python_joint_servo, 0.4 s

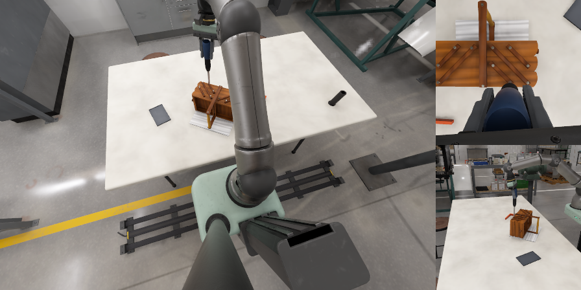R joints 3 45 0 58 7 90 28, 645 -1 340, -23 14 -96, 52 85 0, 34. Torso joints 570. Base. Camera -10 134 798, 39 -11 -91, -28 -96 0
arm.servo_j([0.051, 0.792, 0.003, 1.009, 0.129, 1.579, 0.483])
arm.gripper.move(0.034)
torso.move(0.570)
base.move(0.000, 0.000, 0.000)

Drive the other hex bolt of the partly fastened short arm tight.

arm.servo_j([0.054, 0.802, 0.002, 0.994, 0.129, 1.585, 0.480])
arm.gripper.move(0.024)
